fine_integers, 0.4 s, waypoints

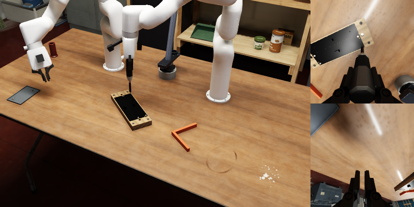R 479 -451 118, 16 38 -91, -84 54 7, 8. L 294 -59 208, 3 -5 -100, -86 -52 -1, 30. Camera 1548 772 1049, -71 -39 -58, -48 88 0
47891,-45062,11768,-13151,24548,3740,801,29378,-5884,20787,27150,-15322,811,2992

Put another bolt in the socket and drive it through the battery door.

49210,-55108,6064,-11560,26580,1520,900,29399,-5875,20870,27144,-15290,843,0
